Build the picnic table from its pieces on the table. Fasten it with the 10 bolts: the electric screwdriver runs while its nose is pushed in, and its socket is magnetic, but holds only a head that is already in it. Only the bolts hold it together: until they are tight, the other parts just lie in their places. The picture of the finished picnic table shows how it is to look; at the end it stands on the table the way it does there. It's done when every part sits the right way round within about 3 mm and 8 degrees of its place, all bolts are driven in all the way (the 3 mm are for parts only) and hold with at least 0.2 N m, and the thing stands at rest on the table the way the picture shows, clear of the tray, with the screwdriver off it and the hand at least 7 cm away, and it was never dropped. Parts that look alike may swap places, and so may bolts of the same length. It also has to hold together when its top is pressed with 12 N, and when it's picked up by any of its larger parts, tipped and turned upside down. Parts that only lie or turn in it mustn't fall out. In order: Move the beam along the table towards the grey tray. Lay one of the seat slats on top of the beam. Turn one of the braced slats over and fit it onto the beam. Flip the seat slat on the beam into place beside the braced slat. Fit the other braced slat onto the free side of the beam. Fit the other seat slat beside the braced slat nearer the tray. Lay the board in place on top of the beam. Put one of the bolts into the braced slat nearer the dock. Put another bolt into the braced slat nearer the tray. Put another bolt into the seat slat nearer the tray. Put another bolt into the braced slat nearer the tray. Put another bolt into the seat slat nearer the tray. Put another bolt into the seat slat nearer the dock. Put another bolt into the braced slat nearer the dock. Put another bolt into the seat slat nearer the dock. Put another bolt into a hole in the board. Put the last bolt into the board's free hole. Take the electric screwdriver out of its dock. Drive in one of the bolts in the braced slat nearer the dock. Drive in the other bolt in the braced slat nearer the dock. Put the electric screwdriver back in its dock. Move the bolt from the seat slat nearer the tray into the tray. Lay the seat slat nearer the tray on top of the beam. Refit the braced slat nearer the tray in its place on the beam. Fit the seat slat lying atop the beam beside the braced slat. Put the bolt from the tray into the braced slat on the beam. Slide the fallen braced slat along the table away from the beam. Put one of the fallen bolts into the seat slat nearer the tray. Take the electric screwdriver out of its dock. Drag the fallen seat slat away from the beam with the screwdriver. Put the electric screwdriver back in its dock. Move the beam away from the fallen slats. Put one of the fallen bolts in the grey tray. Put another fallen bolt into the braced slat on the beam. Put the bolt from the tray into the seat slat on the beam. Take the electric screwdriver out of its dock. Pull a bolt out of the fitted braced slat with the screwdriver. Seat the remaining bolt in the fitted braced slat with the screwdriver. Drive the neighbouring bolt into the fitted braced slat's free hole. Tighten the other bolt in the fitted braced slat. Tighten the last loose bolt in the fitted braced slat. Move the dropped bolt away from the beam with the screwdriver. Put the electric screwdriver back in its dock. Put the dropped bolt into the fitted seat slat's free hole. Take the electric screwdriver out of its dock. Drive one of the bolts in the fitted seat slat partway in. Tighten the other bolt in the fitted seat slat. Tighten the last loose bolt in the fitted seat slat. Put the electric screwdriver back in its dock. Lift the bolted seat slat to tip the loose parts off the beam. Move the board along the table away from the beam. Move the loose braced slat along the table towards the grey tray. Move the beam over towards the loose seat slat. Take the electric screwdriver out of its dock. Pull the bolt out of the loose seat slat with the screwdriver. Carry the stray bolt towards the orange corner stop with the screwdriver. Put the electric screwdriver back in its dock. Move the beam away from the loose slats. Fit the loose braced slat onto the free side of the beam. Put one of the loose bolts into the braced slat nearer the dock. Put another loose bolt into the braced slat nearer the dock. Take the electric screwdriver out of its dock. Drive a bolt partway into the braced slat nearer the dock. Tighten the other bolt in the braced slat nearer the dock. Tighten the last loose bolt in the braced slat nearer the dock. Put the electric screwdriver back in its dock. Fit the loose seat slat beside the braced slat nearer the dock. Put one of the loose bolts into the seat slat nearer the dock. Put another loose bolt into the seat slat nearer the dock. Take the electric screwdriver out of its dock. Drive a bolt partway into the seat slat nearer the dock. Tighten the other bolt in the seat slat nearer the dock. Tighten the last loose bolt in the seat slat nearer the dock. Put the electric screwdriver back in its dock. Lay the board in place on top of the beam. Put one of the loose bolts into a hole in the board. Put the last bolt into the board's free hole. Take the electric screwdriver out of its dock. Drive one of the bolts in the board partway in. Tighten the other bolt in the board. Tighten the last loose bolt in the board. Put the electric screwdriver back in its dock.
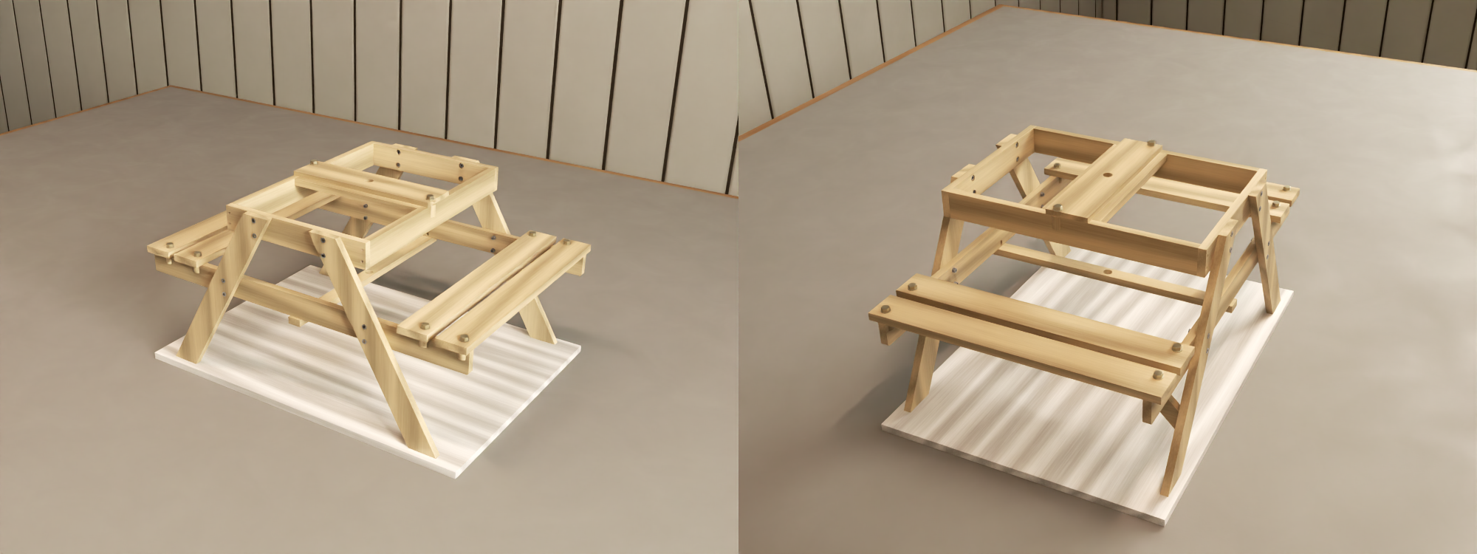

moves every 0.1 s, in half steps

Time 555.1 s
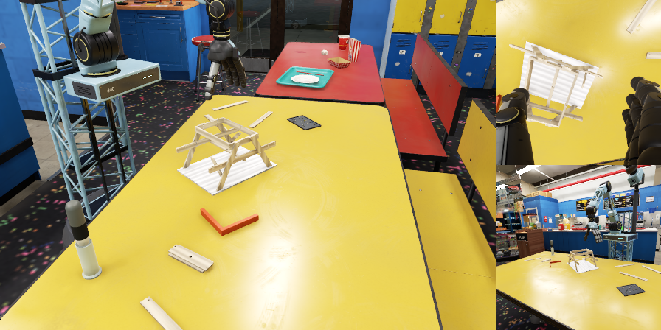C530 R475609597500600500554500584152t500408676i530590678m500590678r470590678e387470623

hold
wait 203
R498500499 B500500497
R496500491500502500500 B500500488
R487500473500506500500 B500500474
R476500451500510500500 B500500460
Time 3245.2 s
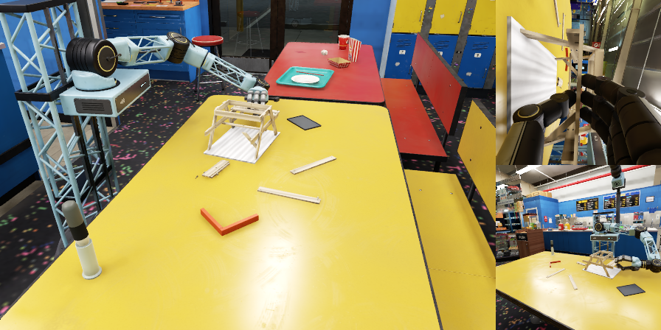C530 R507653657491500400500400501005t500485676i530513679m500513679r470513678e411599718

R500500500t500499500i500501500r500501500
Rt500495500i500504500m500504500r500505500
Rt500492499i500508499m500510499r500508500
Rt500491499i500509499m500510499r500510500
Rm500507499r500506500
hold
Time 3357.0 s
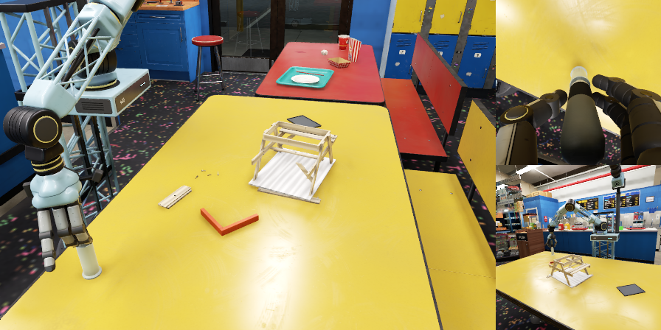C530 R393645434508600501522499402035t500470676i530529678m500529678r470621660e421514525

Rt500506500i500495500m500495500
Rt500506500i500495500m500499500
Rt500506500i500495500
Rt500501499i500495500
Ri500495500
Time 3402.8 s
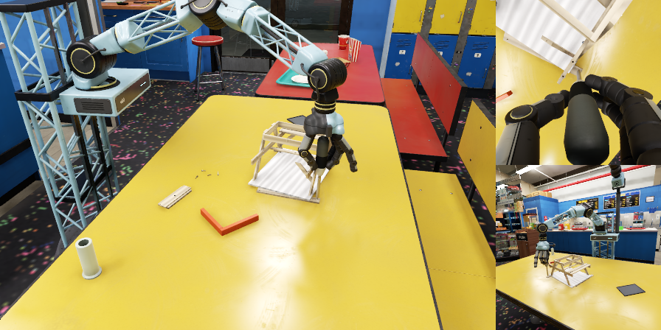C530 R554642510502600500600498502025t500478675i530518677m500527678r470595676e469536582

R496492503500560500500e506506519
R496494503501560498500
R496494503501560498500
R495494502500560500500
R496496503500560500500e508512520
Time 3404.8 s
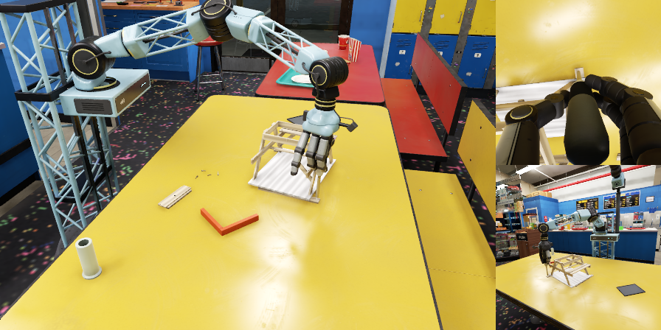C530 R553642514498600499437497422025t500478675i530518677m500527678r470595676e475548596

R500498500500478500500
R497494496498448499500e499490502
R496494495499440497500
R496496498500438500500
R496496495500438500500
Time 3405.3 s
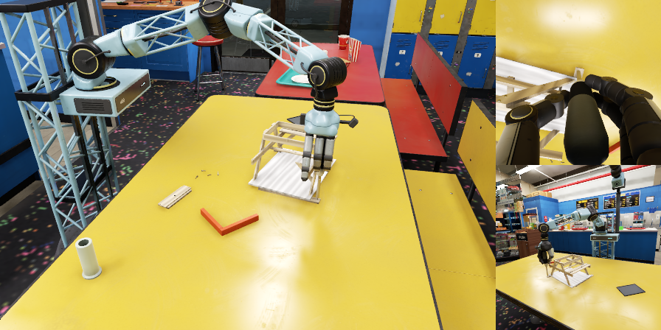C530 R552642513499600498481498402025t500478675i530518677m500527678r470595676e474546595

R497494496500438500500
R497494496500440500500e496488495
R498494495500440500500
R500498496500440500500
R500496496499440497500
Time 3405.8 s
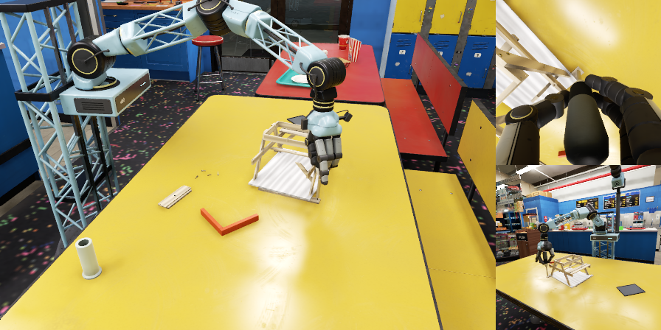C530 R552642512500600498532498405025t500478675i530518677m500527678r470595676e473542592

R499494497499440497500
R502494496500440500500e495490488
R502496496500440500500
R504496497500440500500
R501494498500440500500
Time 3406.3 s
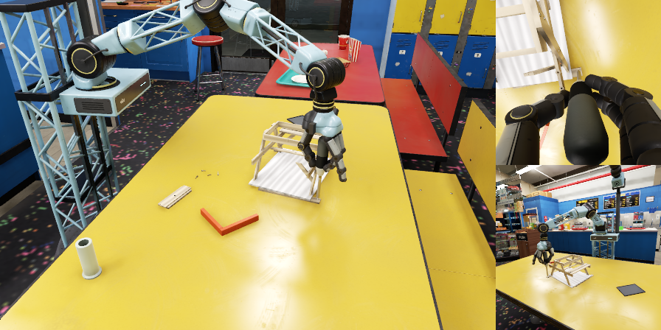C530 R553642511502600498582498443025t500478675i530518677m500527678r470595676e471539589

R502494496500440500500
R502494496500440500500e495494484
R504494497501438498500
R503496499500438500500
R501496498500440500500
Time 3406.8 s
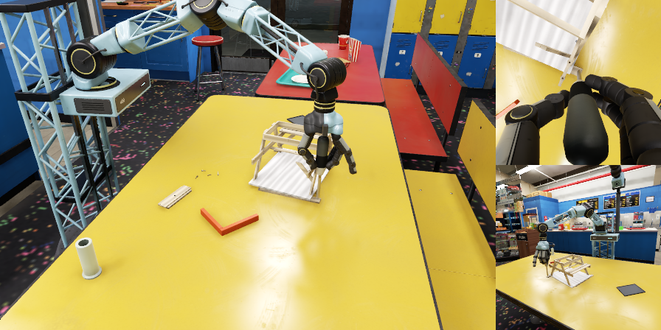C530 R553642510502600499600498497025t500478675i530518677m500526678r470595676e470537584

R502496501500440500500
R504494500500440500500e495498484
R504494500502440501500
R504496502502440501500
R502496501501440498500
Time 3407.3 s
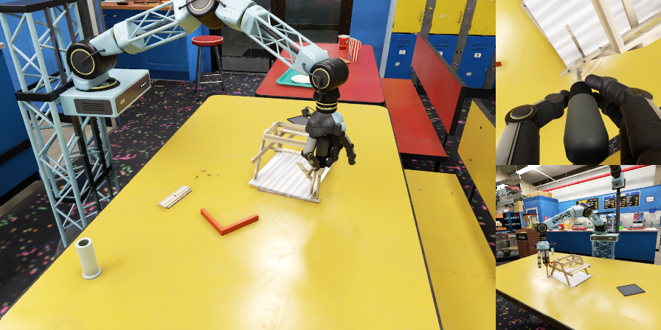C530 R555642510502600501588498547025t500478675i530518677m500527678r470595676e468536579

R502496501501440498500m500478493e496496486
R504496502500440500500
R504496502500472500500
R497494501502524501500
R494494499502556501500
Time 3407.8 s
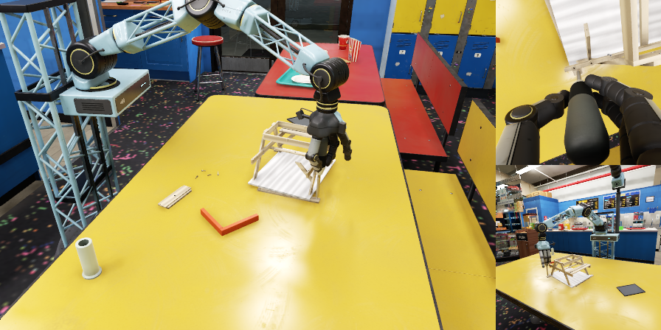C530 R555641510502600502576497565025t500478675i530518677m500526678r470595676e467535577

R496496500500564500500
R496496500500548500500
R497496501500522500500
Rm500478492
hold
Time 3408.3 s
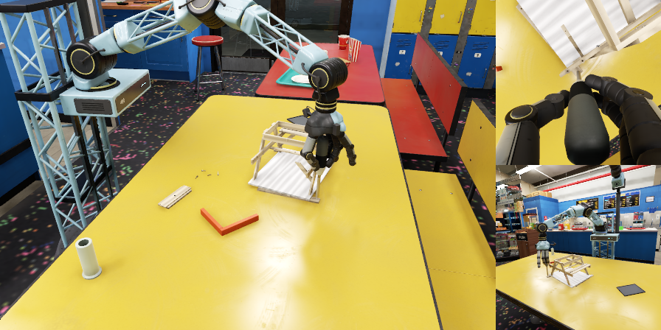C530 R554641510502600500591498542025t500478675i530518677m500526678r470595676e468535580

hold
hold
hold
hold
R497496501502520501500
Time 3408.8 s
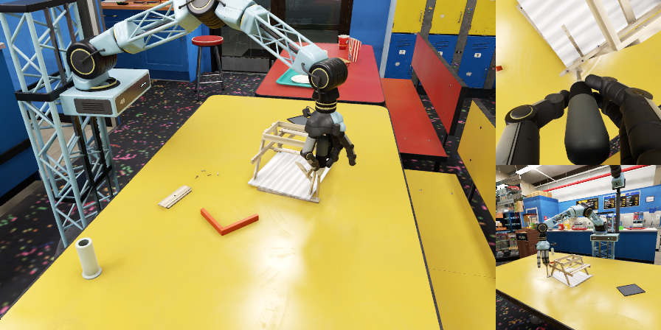C530 R554641510502600500591498541025t500478675i530518677m500526678r470595676e468535580

R497496501503546499500e506506514
R496496503501562498500
R496494503500564500500
R495494502500564500500
R495496502500564500500
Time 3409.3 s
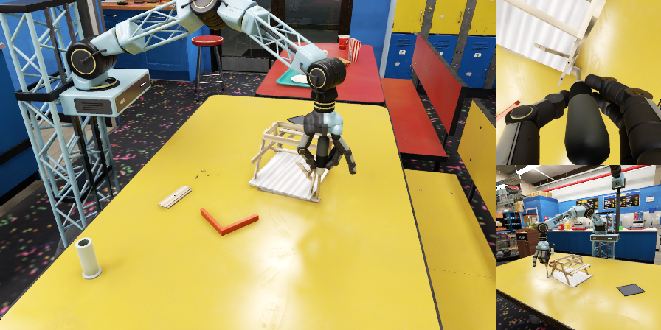C530 R553642510503600499599497484025t500478675i530518677m500526678r470595676e470537584

R496496503500564500500
R495494502500564500500
R495496502500564500500e508512520
R497496505500564500500
R499496506500564500500
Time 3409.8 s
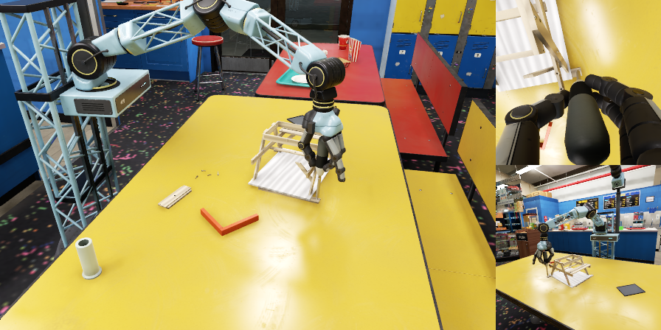C530 R553642511501600498572497430025t500478675i530518677m500526678r470595676e471539589

R497494505501564498500
R497494505501564498500
R500496504500564500500e509514516
R498496504500564500500
R500498504500562500500
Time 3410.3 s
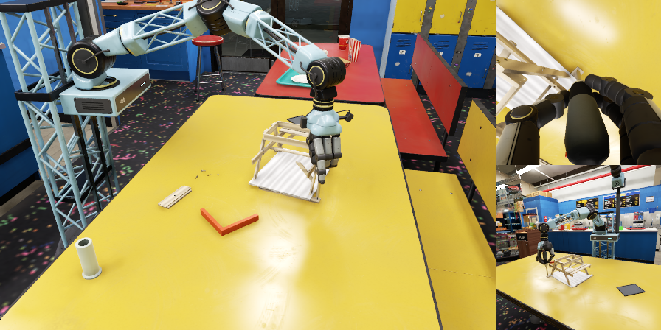C530 R552641512500600497519497402025t500478675i530518677m500526678r470595676e473542593

R498494504500544500500
R499496502501518498500
R500496500501504498500
hold
hold
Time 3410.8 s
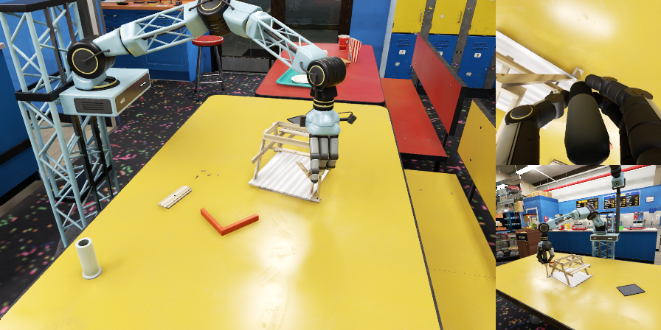C530 R552641513500600498505498400025t500478675i530518677m500526678r470595676e474543594

hold
hold
hold
hold
hold
hold
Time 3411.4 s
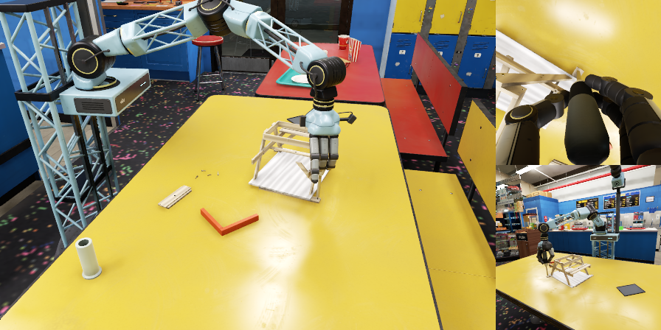C530 R552641513500600498505498400025t500478675i530518677m500526678r470595676e474543594

hold
hold
hold
hold
hold
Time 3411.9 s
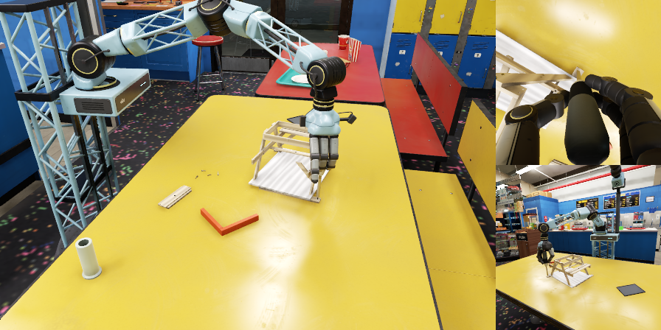C530 R552641513500600498505498400025t500478675i530518677m500526678r470595676e474543594

hold
hold
hold
hold
hold
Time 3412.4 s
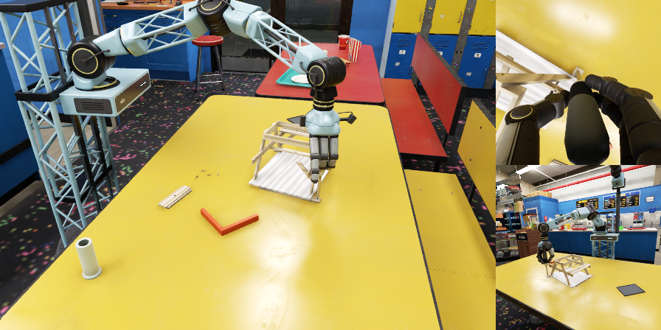C530 R552641513500600498505498400025t500478675i530518677m500526678r470595676e474543594

hold
hold
hold
hold
hold
hold
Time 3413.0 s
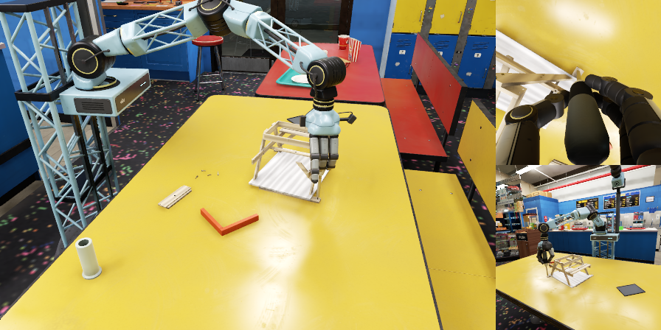C530 R552641513500600498505498400025t500478675i530518677m500526678r470595676e474543594

hold
hold
hold
hold
hold
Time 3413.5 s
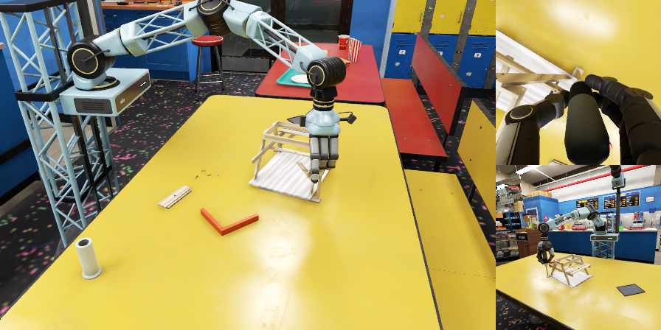C530 R552641513500600498505498400025t500478675i530518677m500526678r470595676e474543594

hold
hold
hold
hold
hold
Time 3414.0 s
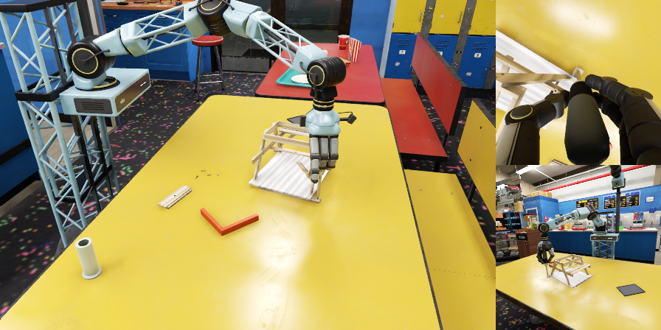C530 R552641513500600498505498400025t500478675i530518677m500526678r470595676e474543594

hold
hold
hold
hold
hold
hold
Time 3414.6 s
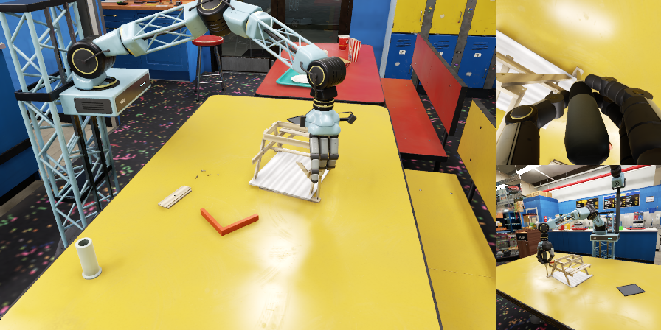C530 R552641513500600498505498400025t500478675i530518677m500526678r470595676e474543594

hold
hold
hold
hold
hold
hold
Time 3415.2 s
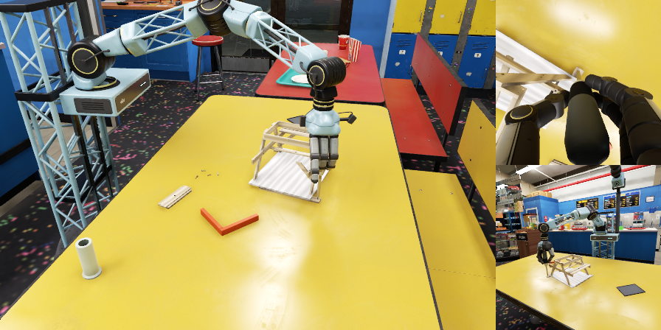C530 R552641513500600498505498400025t500478675i530518677m500526678r470595676e474543594

hold
hold
hold
hold
hold
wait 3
